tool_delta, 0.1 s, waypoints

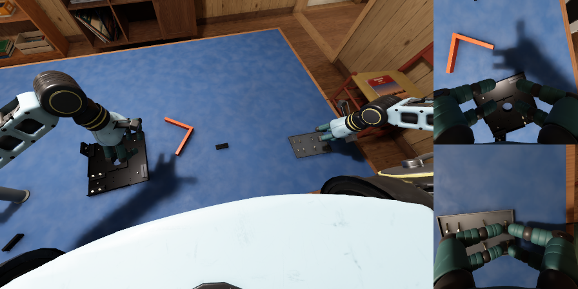R 427 572 319, -2 98 20, 99 0 11, 5, tips 19 -11 109, 19 11 109, -19 11 109, -19 -11 109. L -244 454 216, 20 98 -2, -11 0 -99, 26, tips 19 21 109, 19 -21 109, -19 -21 109, -19 21 109. Base. Camera 1364, 0 90 44, 100 0 0

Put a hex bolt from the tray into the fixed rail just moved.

R521503520500500501500t500500500i500500500m500500500r500500500 L500500500500500499499t500499500i500500500m500500500r500500500 B500500500
